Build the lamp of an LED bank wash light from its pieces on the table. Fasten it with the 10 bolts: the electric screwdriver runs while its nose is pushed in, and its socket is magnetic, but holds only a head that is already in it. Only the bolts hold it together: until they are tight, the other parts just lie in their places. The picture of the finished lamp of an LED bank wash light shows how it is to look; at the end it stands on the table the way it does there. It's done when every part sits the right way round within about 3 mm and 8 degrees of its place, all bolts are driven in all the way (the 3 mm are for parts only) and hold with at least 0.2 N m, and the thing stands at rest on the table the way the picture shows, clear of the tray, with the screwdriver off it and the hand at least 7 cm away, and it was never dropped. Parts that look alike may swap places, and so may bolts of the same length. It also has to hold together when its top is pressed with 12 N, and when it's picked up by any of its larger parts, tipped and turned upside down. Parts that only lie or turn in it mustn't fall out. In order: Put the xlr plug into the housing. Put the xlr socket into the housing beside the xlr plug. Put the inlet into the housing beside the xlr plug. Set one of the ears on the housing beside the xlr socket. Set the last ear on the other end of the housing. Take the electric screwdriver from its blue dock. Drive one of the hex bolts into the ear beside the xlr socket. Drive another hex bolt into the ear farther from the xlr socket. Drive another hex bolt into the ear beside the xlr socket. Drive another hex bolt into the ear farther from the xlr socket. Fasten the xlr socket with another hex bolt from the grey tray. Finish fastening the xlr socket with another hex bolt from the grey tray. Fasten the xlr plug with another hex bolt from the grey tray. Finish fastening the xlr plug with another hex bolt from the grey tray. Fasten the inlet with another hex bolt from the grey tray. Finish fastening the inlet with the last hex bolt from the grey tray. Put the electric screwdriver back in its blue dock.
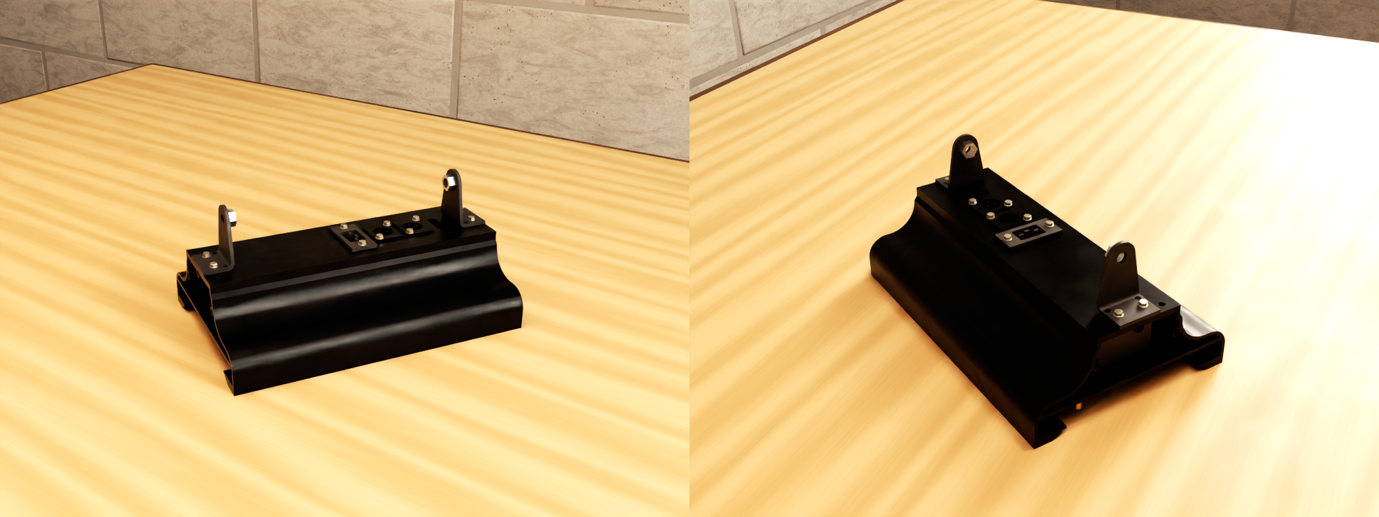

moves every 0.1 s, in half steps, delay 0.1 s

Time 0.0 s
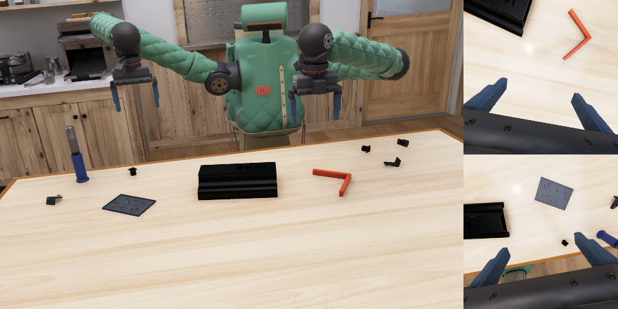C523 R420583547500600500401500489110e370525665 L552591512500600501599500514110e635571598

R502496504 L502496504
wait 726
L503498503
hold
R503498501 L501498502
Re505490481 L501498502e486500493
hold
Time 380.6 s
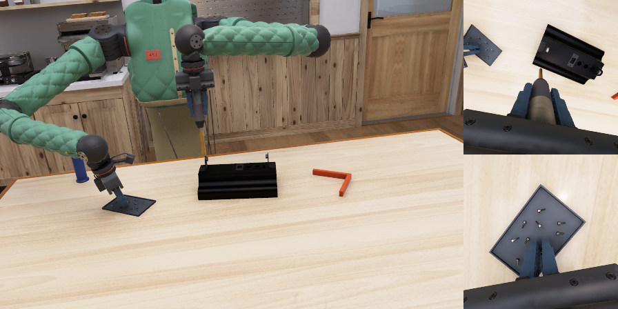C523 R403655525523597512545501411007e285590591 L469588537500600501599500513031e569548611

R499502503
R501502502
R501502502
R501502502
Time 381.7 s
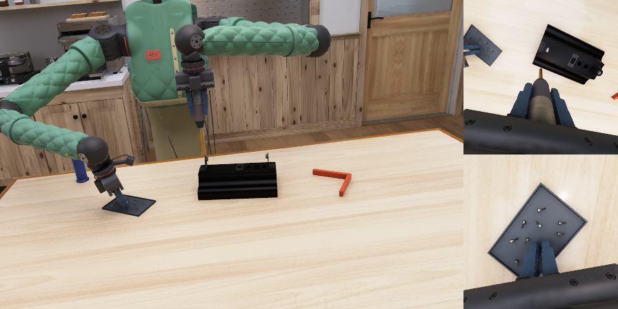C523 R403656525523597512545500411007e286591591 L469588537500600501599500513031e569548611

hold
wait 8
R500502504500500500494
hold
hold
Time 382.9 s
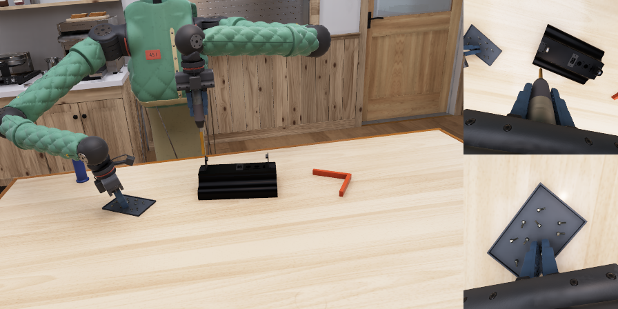C523 R403657525523597512545500411006e287597594 L469588537500600501599500513031e569548611

hold
hold
R501498502
R501490502
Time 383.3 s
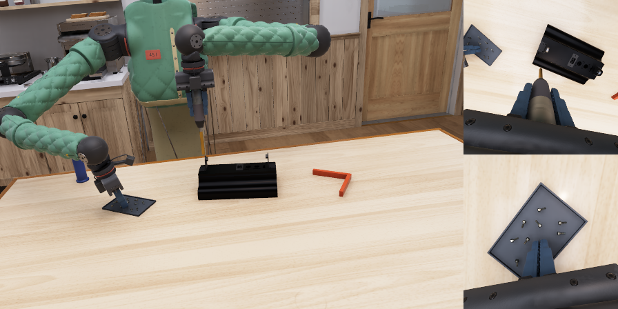C523 R402657525523597512545500411002e287597594 L469588537500600501599500513031e569548611

R501480502
R501470502
R501472502
R501480502
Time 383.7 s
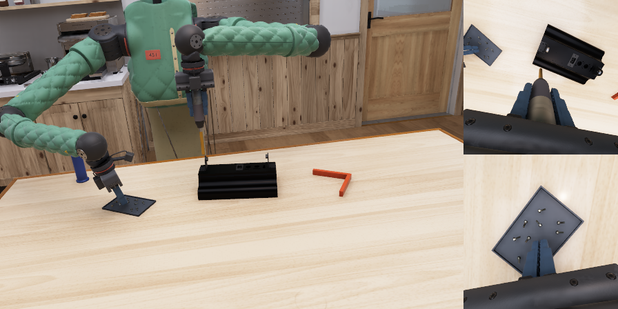C523 R402653525523597512545500411002e286596594 L468588537500600501599500513031e569548611

R501488502
hold
hold
hold
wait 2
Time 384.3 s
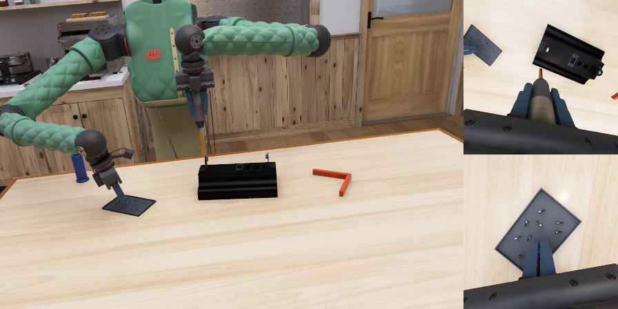C523 R403651525523597512545500411002e286595593 L469588537500600501599500513031e569548611

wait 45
R502496504497496499500 L497496499501494502500
R502496504493488499500 L490500496502486504500
R500496504485474495500 L479504492504472505500
R500494504479460492500 L469510487509458505500
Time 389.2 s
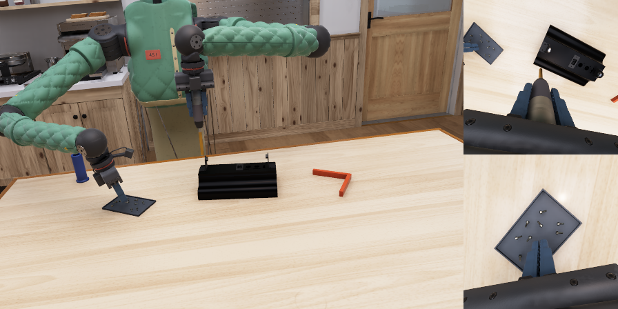C523 R403651526523597511549498413002e286595593 L467589537499600502598501518031e568548610

R500494506475452491500 L461512486511450506500e463514470
R500494506471448493500 L459514485511448506500
R501492508470446495500e489492505 L459512485511446506500
R500490506468446496500 L458512483513444505500
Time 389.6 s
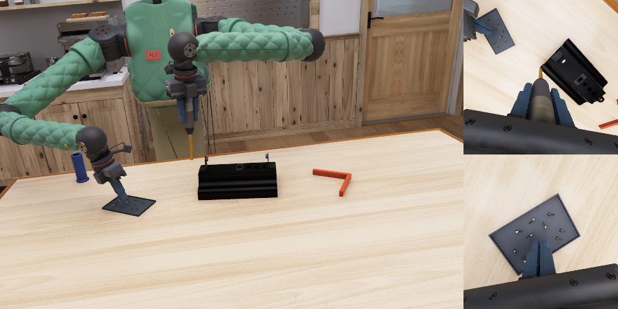C523 R403650527527596501575480437002e282595596 L459592533493599508585502552031e562551605

R502490506469446498500 L460510482515444505500
R501492508470448500500 L460512482517444504500
R500490506468448501500 L461512484516446502500
R502490506466446501500 L461512484518444501500
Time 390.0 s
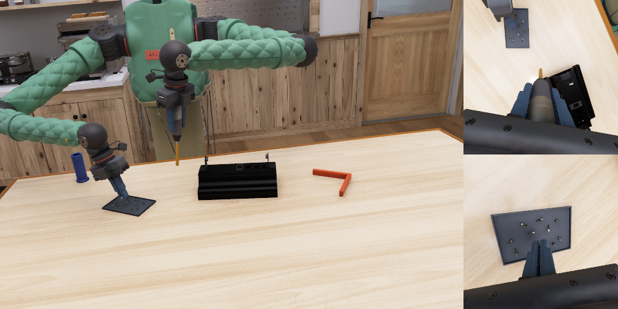C523 R402649528530595490592469478002e277592598 L449595528485598515556496583031e555554600

R503490507467448503500 L461512484520446500500
R501490508466450506500 L462512481522446500500
R502490506465450509500 L461514480521446498500
R502490506467450510500 L462514481521448498500
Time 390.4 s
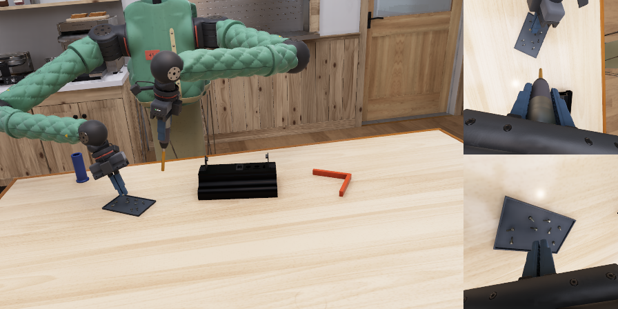C523 R402648529534592479593472525002e272590601 L439599524477595522517482597031e547557595

R500492506465452510500 L461514484523448497500
R501492508465454510500 L462512481524450494500
R503490507472462510500 L460510482526450494500
R502492506482474508500 L460510482526450494500e447510477
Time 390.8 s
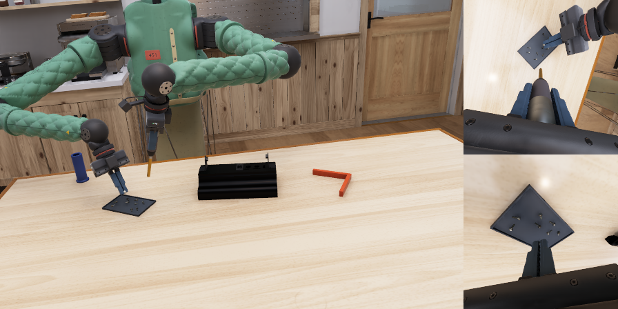C523 R401647530537587468577490563002e269587603 L430603518470591528478465591031e538560591

R502494504489486505500 L463512483526450494500
L464512487526454494500
L468516492521464493500
L474520500514478496500
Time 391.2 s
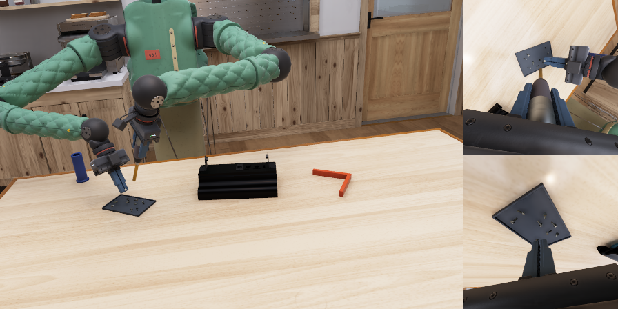C523 R401647530538585464569499572002e268586604 L421607514463587534445450567031e530562587

L483518505507488497500
L491512508
L496502506
L500498504
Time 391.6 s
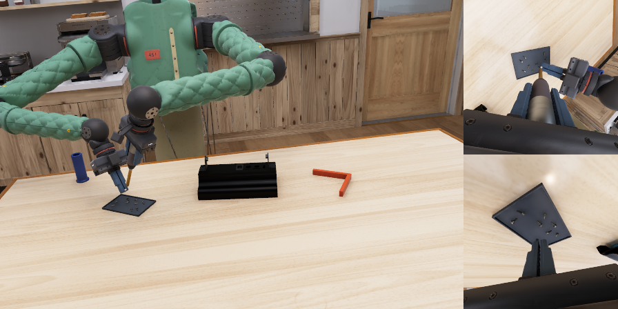C523 R401647530538585465569499572002e268586604 L416611513462585536437448557031e527564586

hold
L502494504501500502500
hold
L503496501
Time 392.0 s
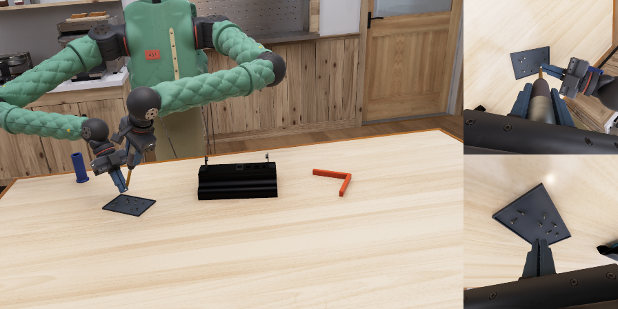C523 R401647530538585465569499572002e268586604 L416612514461585536437447557031e527565586

hold
hold
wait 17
L502496504498502501500
L498502505493510505500
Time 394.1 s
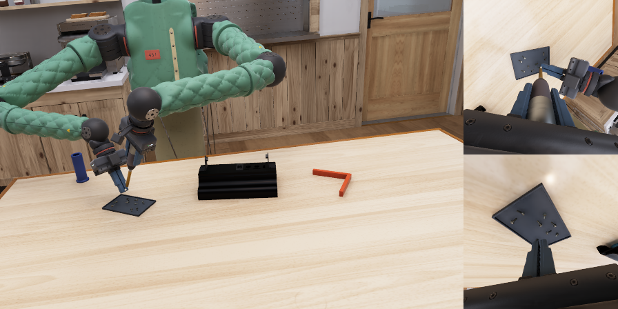C523 R401647530538585465569499572002e268586604 L416612514461585536437447557031e527565586

L494508507491518508500
L494508507491522510500
L496504506491522510500
L499504507489522511500
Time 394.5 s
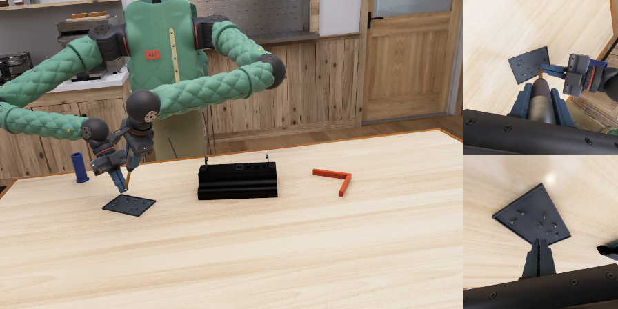C523 R401647530538585465569499572002e268586604 L415614515461585536449448568031e526567587

L500502506489524511500
L502498504489524509500
L499496503491520508500
L500496504494512507500
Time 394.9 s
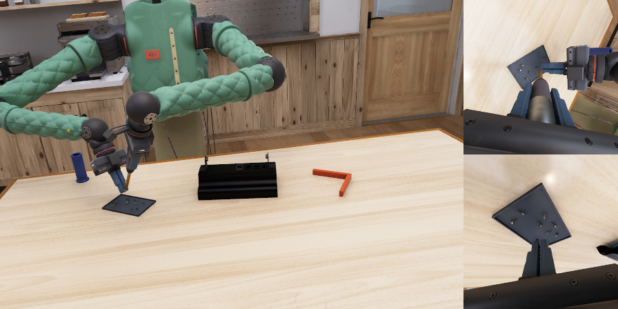C523 R401647530538585465569499572002e268586604 L414615516461585536466451580031e526569587

hold
L503496501500500500500
hold
hold
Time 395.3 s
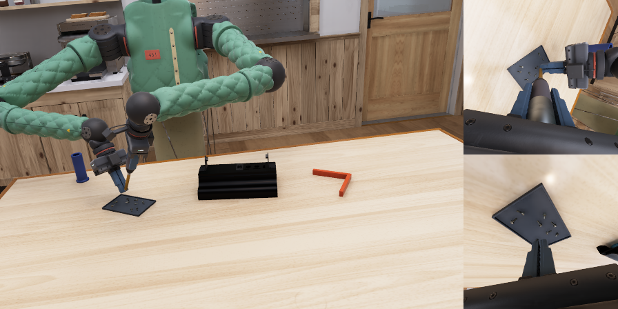C523 R401647530538585465569499572002e268586604 L414615516461585536470451582031e526570587

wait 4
L502496504
L502498504
L502500504
L503500503
L504498505
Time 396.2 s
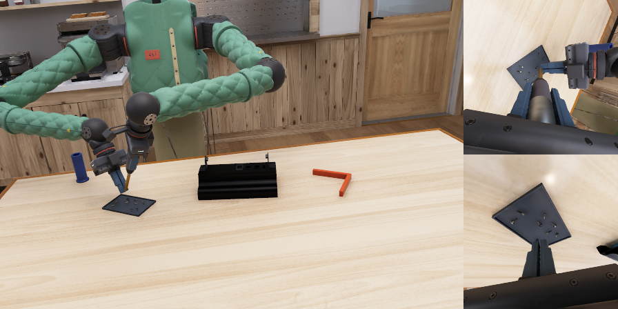C523 R401647530538586465569499572002e268586604 L414615516460584536470451582031e526570587

L503498507
L500496506
R501494502 L498496505
L497496503
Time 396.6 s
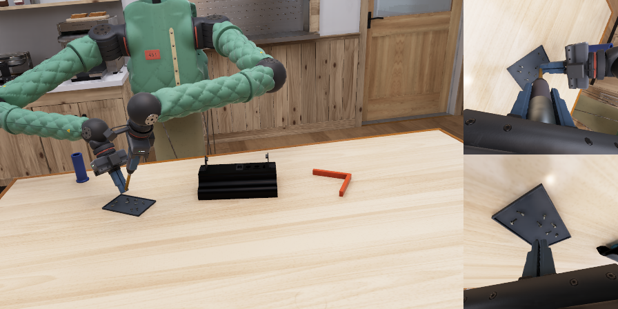C523 R401647530538586465569499572002e268586604 L414615516460585535470451582031e527570587

L501498502
L501498502504492498500
L503498503508482492500
L502496504511476489500
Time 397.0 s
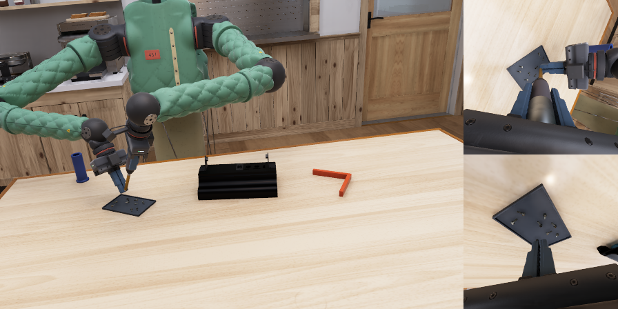C523 R401647530538586465569499572002e268586604 L414615516460584536467451581031e526570587

L502496504511476489500
L502498504511476489500
L502498504511476489500
L502496504511476489500
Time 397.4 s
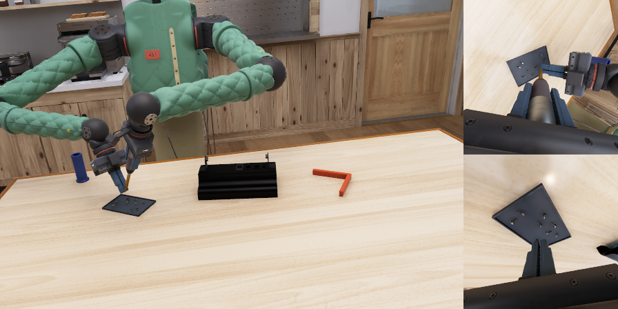C523 R401647530538586465569499572002e268586604 L414616516460585535449448569031e527569587

L501494502511476489500
L501496502511478491500
L501496502511478491500
L502498504506484493500
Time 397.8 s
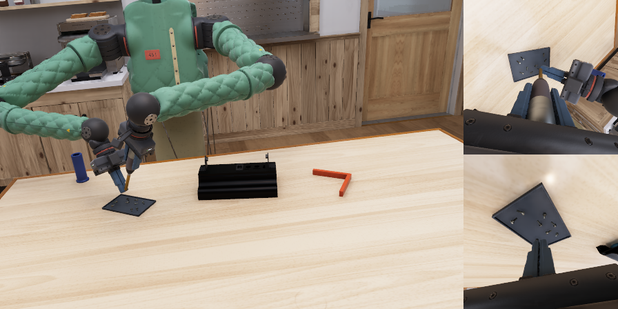C523 R401646530538585465569499572000e268586604 L414616516460585536434447554031e527568587

hold
L503496503
hold
Le481526497
